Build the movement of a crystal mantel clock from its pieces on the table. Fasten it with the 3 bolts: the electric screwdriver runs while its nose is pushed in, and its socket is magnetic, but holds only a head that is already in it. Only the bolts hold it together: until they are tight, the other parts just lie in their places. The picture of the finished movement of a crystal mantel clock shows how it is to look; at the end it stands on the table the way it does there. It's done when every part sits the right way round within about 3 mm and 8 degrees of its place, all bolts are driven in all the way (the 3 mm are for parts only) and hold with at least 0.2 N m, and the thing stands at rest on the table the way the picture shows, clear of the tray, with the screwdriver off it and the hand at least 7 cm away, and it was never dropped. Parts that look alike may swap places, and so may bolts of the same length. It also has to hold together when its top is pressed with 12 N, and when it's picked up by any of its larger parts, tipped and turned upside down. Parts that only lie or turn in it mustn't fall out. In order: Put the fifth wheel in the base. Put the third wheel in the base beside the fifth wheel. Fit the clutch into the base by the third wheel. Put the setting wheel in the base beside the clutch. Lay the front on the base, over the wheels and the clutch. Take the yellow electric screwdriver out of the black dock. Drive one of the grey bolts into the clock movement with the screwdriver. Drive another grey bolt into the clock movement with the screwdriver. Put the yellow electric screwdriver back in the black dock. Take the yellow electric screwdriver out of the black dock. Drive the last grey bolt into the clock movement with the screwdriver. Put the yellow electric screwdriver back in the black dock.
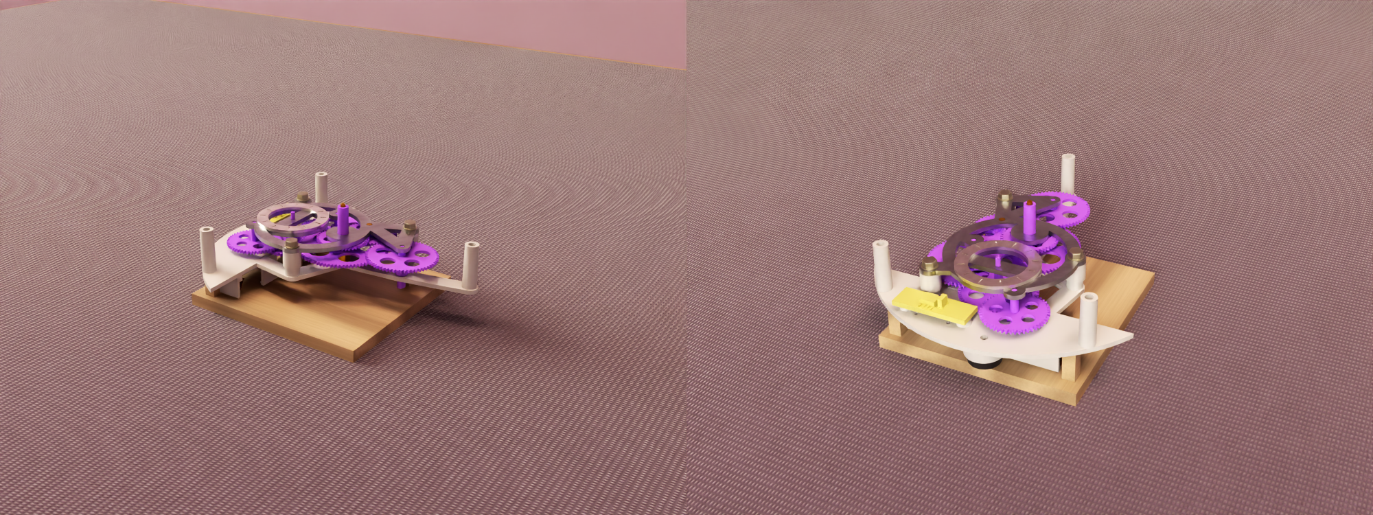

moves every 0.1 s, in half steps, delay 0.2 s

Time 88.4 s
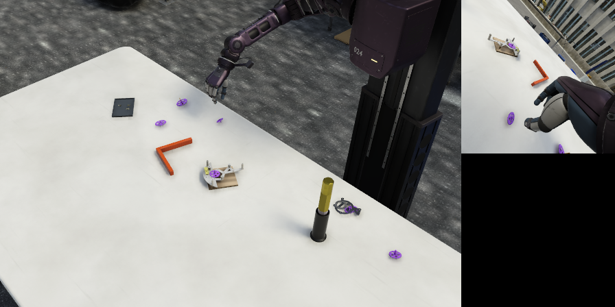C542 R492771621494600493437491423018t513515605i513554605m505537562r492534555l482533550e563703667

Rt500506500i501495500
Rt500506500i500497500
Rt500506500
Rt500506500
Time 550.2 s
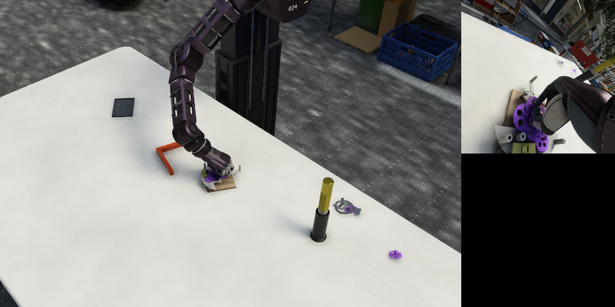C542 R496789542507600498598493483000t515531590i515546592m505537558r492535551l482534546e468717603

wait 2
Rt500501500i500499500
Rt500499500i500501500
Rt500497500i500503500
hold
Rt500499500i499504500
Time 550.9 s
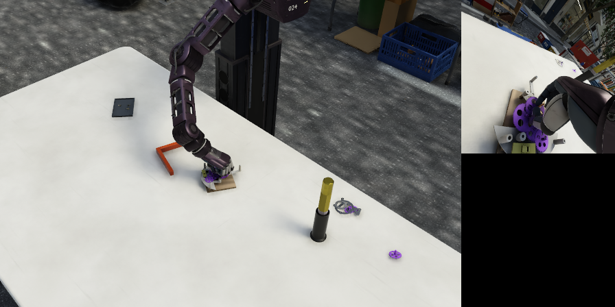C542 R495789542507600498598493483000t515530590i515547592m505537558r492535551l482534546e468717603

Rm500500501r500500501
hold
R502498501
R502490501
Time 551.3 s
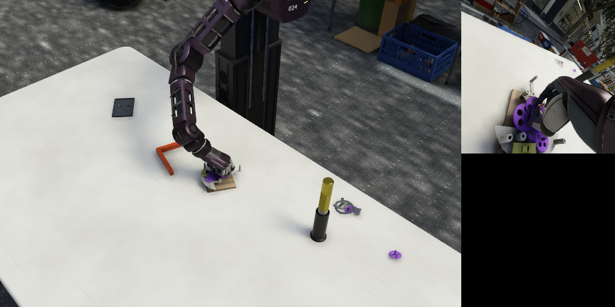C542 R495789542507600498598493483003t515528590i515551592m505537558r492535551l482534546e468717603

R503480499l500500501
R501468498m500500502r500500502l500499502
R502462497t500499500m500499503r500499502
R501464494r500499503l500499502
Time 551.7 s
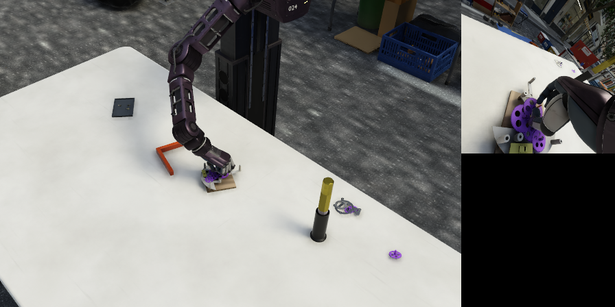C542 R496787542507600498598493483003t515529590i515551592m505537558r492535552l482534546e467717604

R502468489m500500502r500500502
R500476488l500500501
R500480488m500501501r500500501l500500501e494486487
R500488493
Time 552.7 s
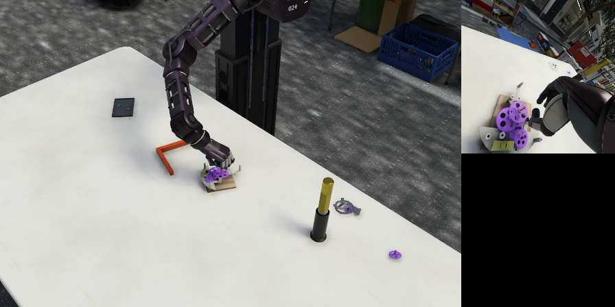C542 R495778539507600498598493483004t515528590i515552592m505537562r492534555l482533549e464712602

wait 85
R502492501500502500500
R503476502500512500500
R503460502500522500500
R503446507500530500500
R503438507500536500500
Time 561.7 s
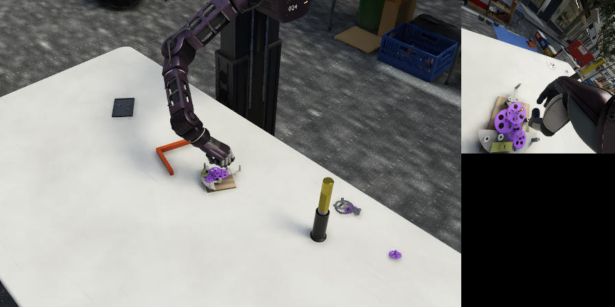C542 R495776539507600498597493478004t515528590i515552592m505537562r492534555l482533549e463711604

R504436505501538498500
R503434502501538498500
R502434504498538499500
R504434505498538499500e487492539
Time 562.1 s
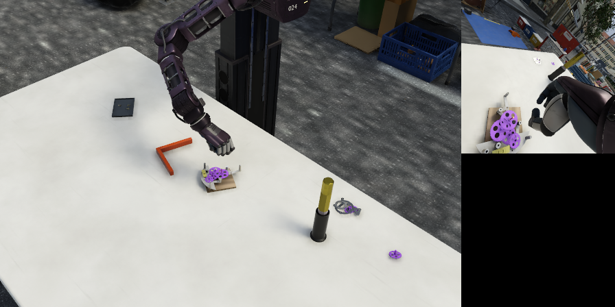C542 R495764540507600496589492455004t515528590i515552592m505537562r492534555l482533549e457706611

R503434507501538498500e501512540
R501434506501538498500
R501434503500538500500e508516529
R503436502500536500500e512524522
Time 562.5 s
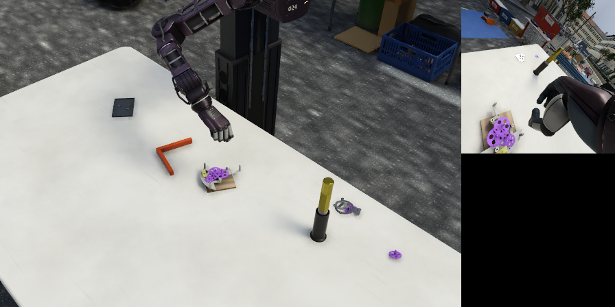C542 R495750541506600494575492434004t515528590i515552592m505537562r492534555l482533549e454704619

R504434500500538500500
R506436501500538500500
R505438503498536499500
R503442502498532499500
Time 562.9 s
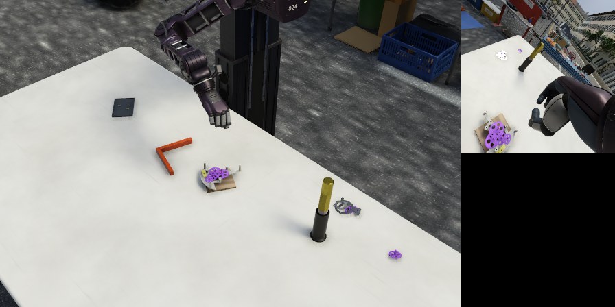C542 R495737542505600493555491417004t515528590i515552592m505537562r492534555l482533549e456707623

R503450502500528500500
R504462500500520500500e491484488
R504480500500510500500
hold
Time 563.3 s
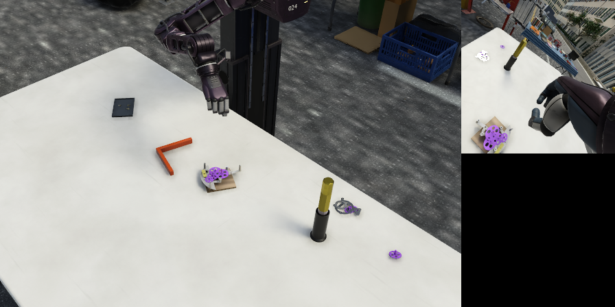C542 R495727542503600491536491407004t515528590i515552592m505537562r492534555l482533549e456707623

hold
hold
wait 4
B503501498
B509504493
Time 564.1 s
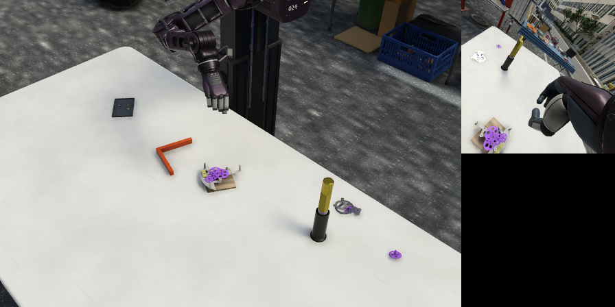C542 R495725542503600491534491406004t515528590i515552592m505537562r492534555l482533549e455705622

B516507488
B523510483
B530513478
B536515474
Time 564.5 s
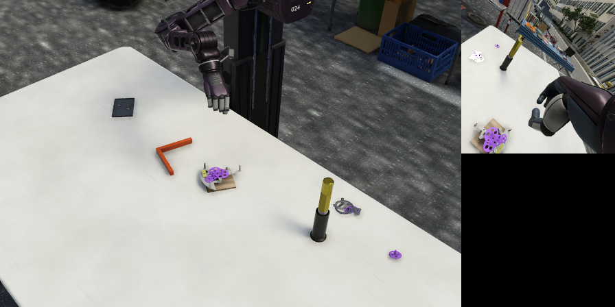C542 R497725541503600491532490406004t515528590i515552592m505537562r492534555l482533549e457705622

B543517469
B548519465
B552521462
B556522459
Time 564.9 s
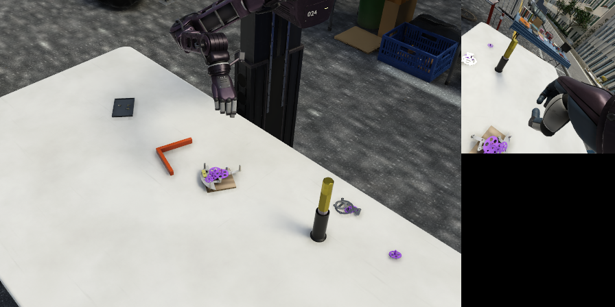C542 R502725537502600491524490403004t515528590i515552592m505537562r492534555l482533549e469705621

B560523456
B563525454
B564525453
B566526451
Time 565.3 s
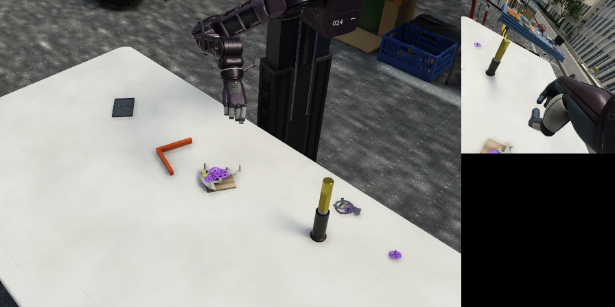C542 R509725529501600490511490401004t515528590i515552592m505537562r492534555l482533549e486705617

B568526451
B566526452
B566526452
B564525453
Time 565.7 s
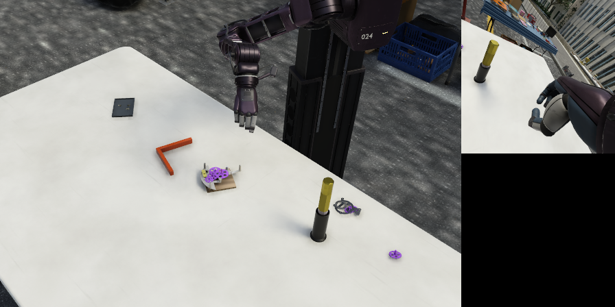C542 R517725520500600490497490401004t515528590i515552592m505537562r492534555l482533549e506705610

B561524455
B558523457
B554521461
B550520464
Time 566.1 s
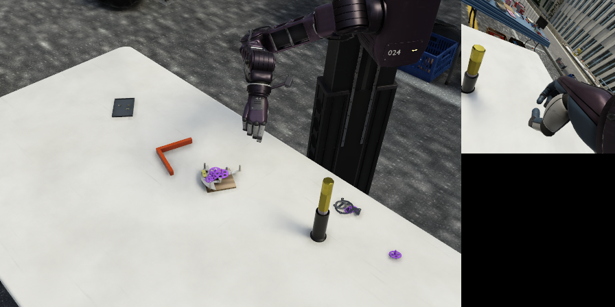C542 R522725510498600491483491402004t515528590i515552592m505537562r492534555l482533549e525705601

B544518468
B539516471
B533513475
B526511481
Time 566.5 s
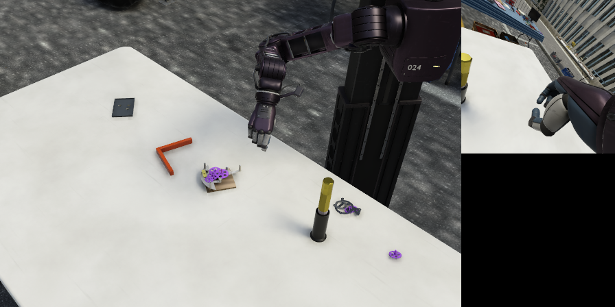C542 R525725502497600491472491404004t515528590i515552592m505537562r492534555l482533549e538705592

B519508486
B512505491
B505502496
B502504497
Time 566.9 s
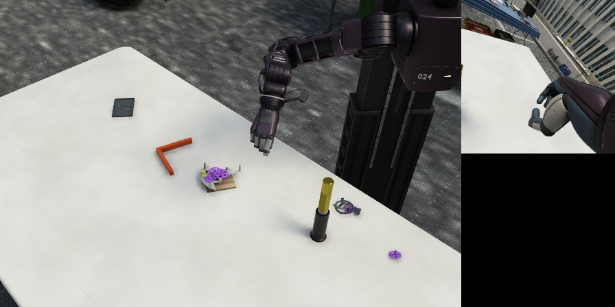C542 R526725497497600491467491406004t515528590i515552592m505537562r492534555l482533549e545705586

B504509494
B508515489
B512522483
B515529478
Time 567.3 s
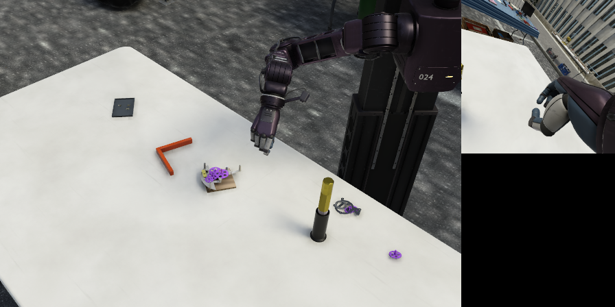C542 R527725498497600491466490407004t515528590i515552592m505537562r492534555l482533549e547705585

B518535473
B521540469
B525545465
B527549462
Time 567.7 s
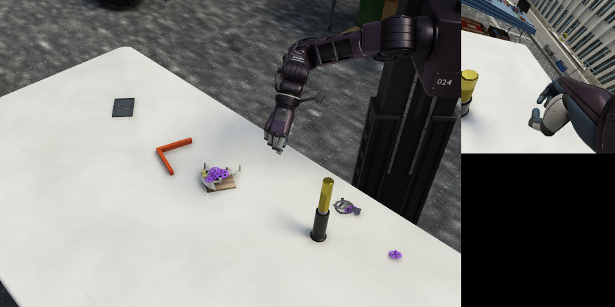C542 R536725499496600491459490409004t515528590i515552592m505537562r492534555l482533549e560705585

B529553459
B531557456
B533559454
B534561453
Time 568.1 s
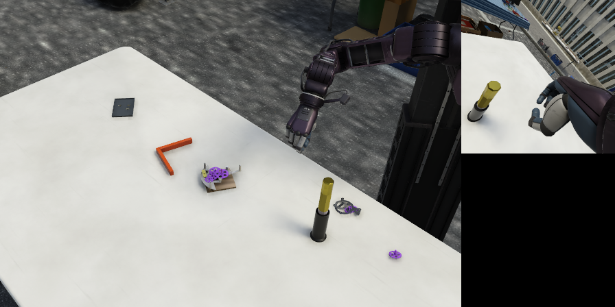C542 R551725500495600492449490415004t515528590i515552592m505537562r492534555l482533549e584705582

B535563451
B535564450
B534562451
B534561452
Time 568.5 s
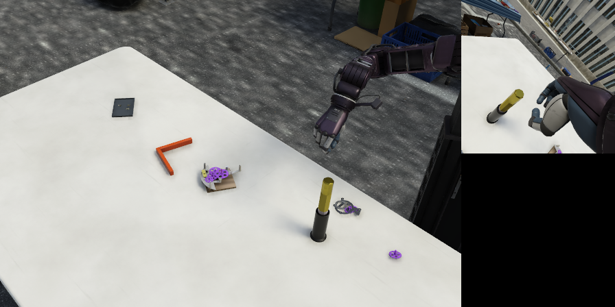C542 R569725498494600493437490423004t515528590i515552592m505537562r492534555l482533549e614705575

B533559454
B533558454
B530555457
B528551460
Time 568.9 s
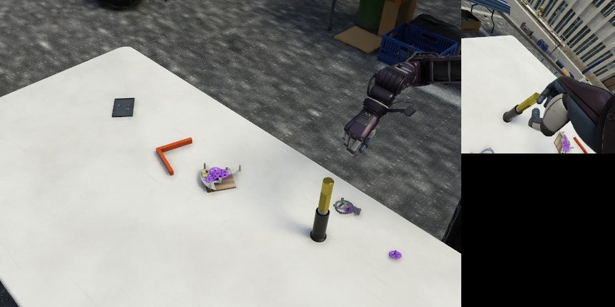C542 R587725494493600494426490433004t515528590i515552592m505537562r492534555l482533549e642705563

B526548463
B523542468
B520537472
B517532476
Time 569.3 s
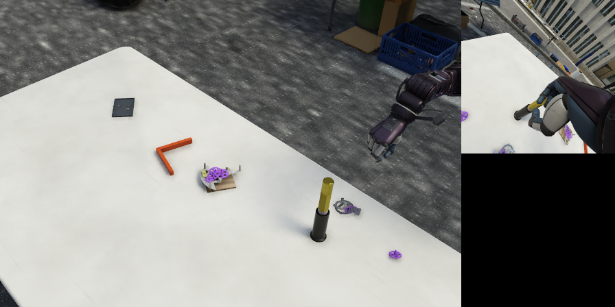C542 R601725488492600495419490442004t515528590i515552592m505537562r492534555l482533549e664705550

B513526480
B509519485
B506512490
B503506496
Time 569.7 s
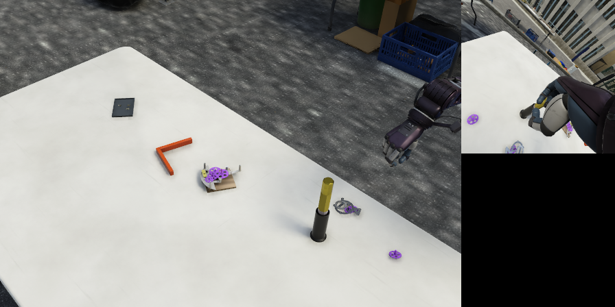C542 R608725484492600495415491448004t515528590i515552592m505537562r492534555l482533549e677705541

hold
hold
hold
hold
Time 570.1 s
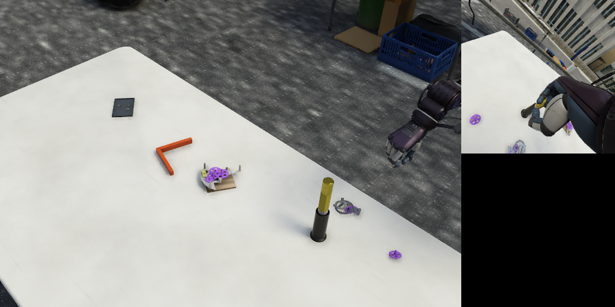C542 R609725484492600495415491449004t515528590i515552592m505537562r492534555l482533549e680705539

hold
hold
hold
hold
hold
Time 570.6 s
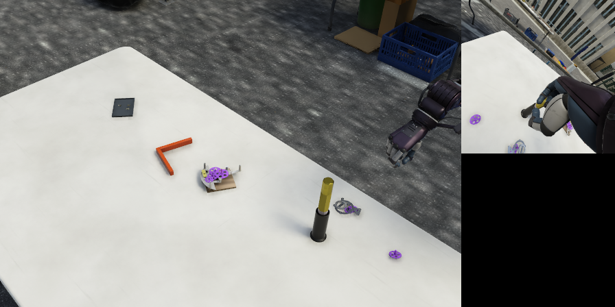C542 R610725484492600495415491449004t515528590i515552592m505537562r492534555l482533549e680705539

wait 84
R498500499
R490502508500504504500
R472510525499512509500e511532483
R452524548497522512500e518558464
R440544566498528515500e520580444
R441572576499532513500e523592425
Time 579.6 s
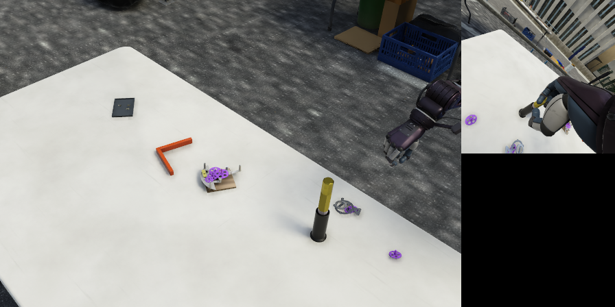C542 R607726486489599495413488452004t515528590i515552592m505537562r492534555l482533549e681707538

R453602567500534507500e520598404
R470628545501530498500e515594385
R485642512501522491500e508582378
R499638483501514487500e503566382
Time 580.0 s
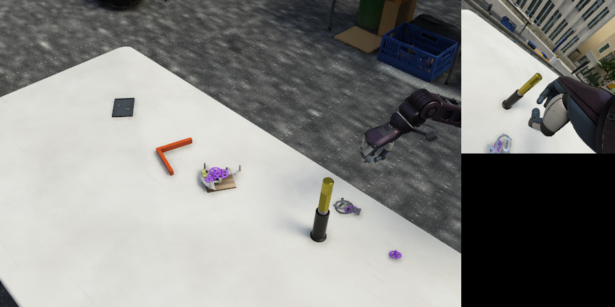C542 R596739500481598496406480471004t515528590i515552592m505537562r492534555l482533549e685724524

R506618464502508485500e498548397
R507582462502502489500e498530423
R507544474501500494500
R505516489
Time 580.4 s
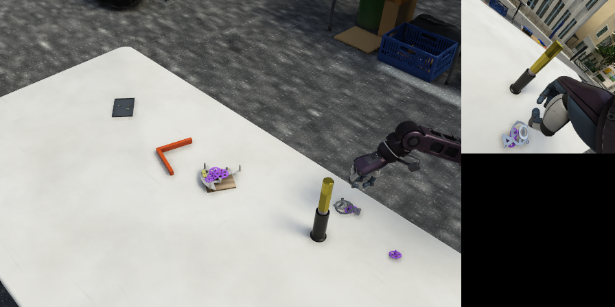C542 R594765500488599498402488481004t515528590i515552592m505537562r492534555l482533549e687738502

hold
hold
hold
hold
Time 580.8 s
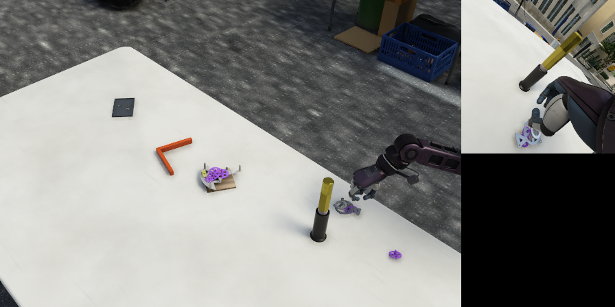C542 R595771496491600498402491481004t515528590i515552592m505537562r492534555l482533549e687739496

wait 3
B501506500
B503519500
R503496495 B505533500
B507545501
B508554501
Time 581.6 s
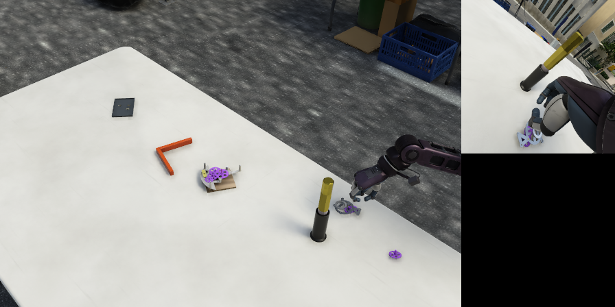C542 R597772495491600498402491481004t515528590i515552592m505537562r492534555l482533549e689739494

B508558501
B508556501
B507549501
B506540500
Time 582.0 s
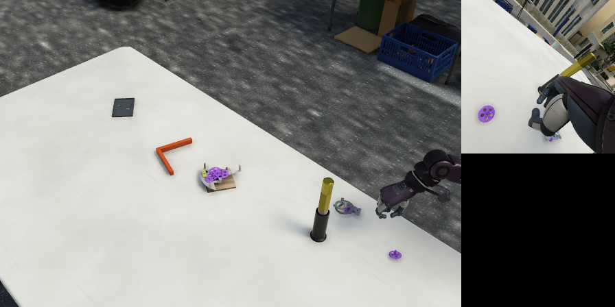C542 R613771477491600499402491481004t515528590i515552592m505537562r492534555l482533549e704739477

B504525500
B502511500
hold
hold
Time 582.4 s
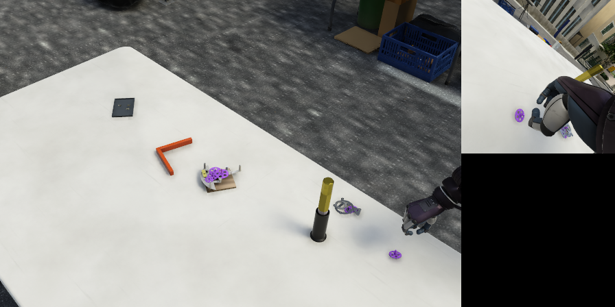C542 R625770463491600499402491481004t515528590i515552592m505537562r492534555l482533549e715739465

hold
hold
hold
hold
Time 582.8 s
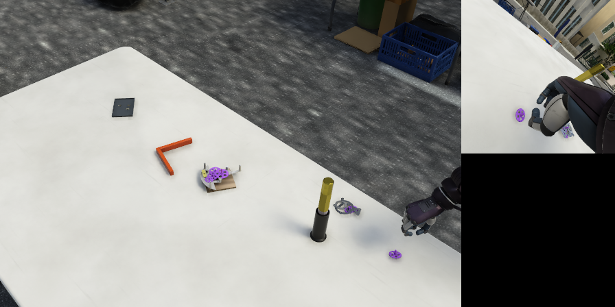C542 R624771464491600498402491481004t515528590i515552592m505537562r492534555l482533549e716739464

hold
hold
hold
hold
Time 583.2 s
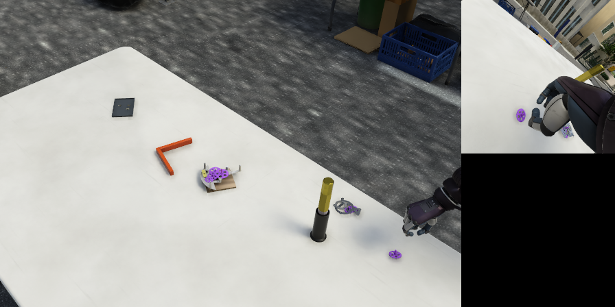C542 R625771464491600498402491481004t515528590i515552592m505537562r492534555l482533549e716739464

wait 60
Rt500499501i500501501
Rt500494507i498508508
Rt500482513i498521513
Rt501471513i498530511
Rt499471507i500525504
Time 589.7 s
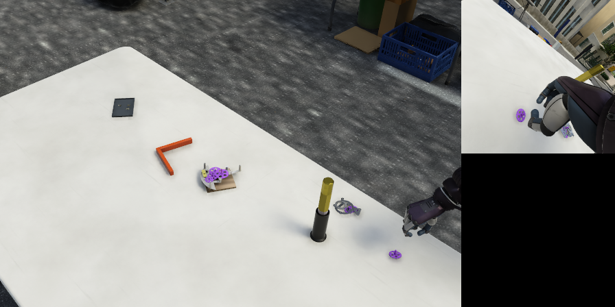C542 R625771464491600498402491481010t515524594i514556597m505537562r492534555l482533549e716739464

Rt498479500i500517498
Rt498489498
hold
Ri500504499
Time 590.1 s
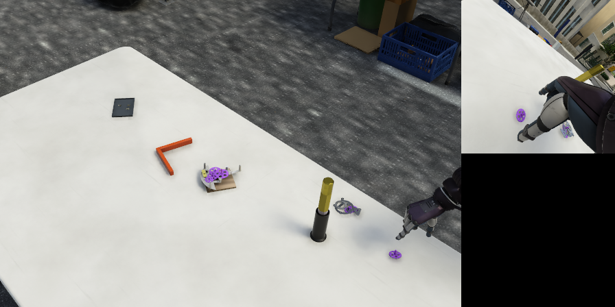C542 R625771464491600498402491481055t514493604i513585605m505537562r492534555l482533549e716739464

hold
hold
hold
Rt500510501i500490501
